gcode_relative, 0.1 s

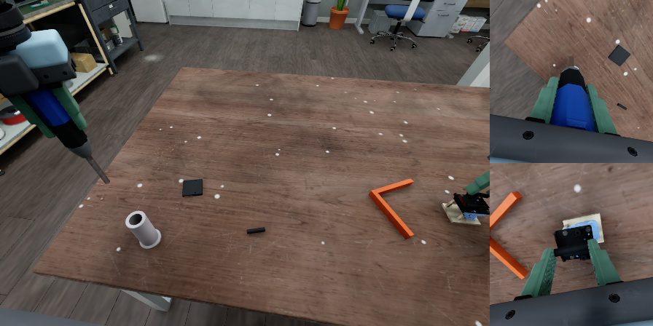R 563 -483 853, 0 15 -99, 1 -99 -15, 42. L 441 330 1047, 0 0 -100, 58 -81 0, 33. Base. Head 8 48. Camera 208 11 1263, 66 9 -74, 14 -99 0

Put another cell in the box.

T1 G91 G1 X0.0 Y0.0 Z-2.0 A0.0 B0.0 C0.0 S31.8
T2 G91 G1 X0.0 Y0.0 Z0.0 A0.0 B0.0 C0.0 S0.0
